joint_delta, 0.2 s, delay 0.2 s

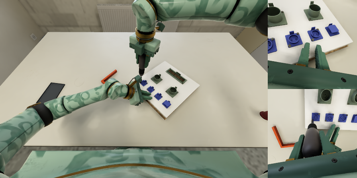R joints 115 16 -104 88 -105 96 -104, 515 -40 195, 0 0 -100, -57 -82 0, 34. L joints 50 26 -71 109 -137 49 -26, 416 -83 47, 14 -81 -57, -99 -16 0, 15. Torso joints 258. Base. Head 0 58. Camera 168 0 518, 53 0 -85, 0 -100 0

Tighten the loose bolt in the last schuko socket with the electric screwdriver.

R493500498498499495501466 L501498496492497505499500 B500500500
